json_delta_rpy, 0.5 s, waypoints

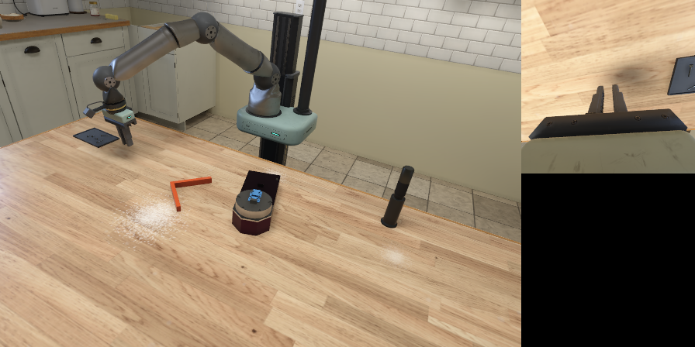R 619 -235 66, -12 7 -99, -13 -99 -6, 15. Base. Camera 1331 615 617, -77 -36 -53, -47 88 8

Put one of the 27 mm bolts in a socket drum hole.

{"arm": {"position": {"x": 0.9, "y": -40.6, "z": -4.7}, "rotation": {"roll": 0.1, "pitch": 0.1, "yaw": -40.9}}, "base": {"forward": 0.0, "left": 0.1, "turn_left": 0.0}}
